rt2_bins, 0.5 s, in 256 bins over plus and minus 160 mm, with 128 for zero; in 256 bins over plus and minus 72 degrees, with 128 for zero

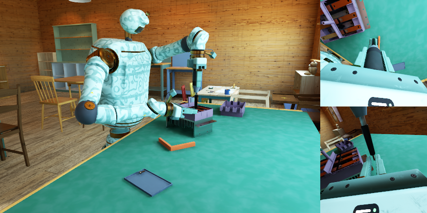R 491 -89 160, 69 70 -17, 71 -70 0, 14. L 501 -81 291, -2 -1 -100, 57 -82 0, 37. Base. Camera 800 -1144 445, -41 88 -23, 91 41 -1

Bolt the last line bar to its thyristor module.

0 115 87 144 112 151 123 224 126 139 133 128 128 128 193 128 128 128
